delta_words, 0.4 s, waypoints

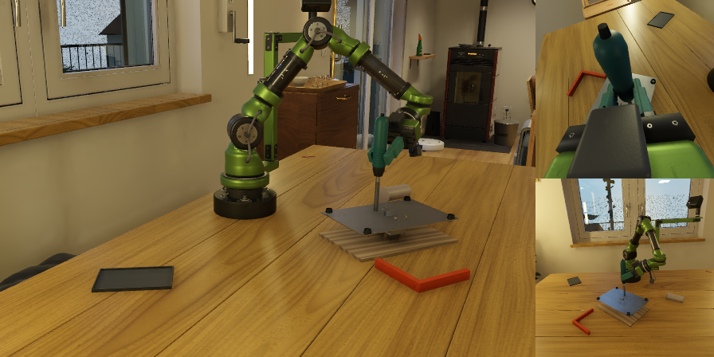R 262 292 1302, -55 47 -69, -78 -1 62, 30. Camera 1244, 0 26 97, 100 -1 0

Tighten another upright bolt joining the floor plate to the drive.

R left 1 down 1 tipaway 0 close 30
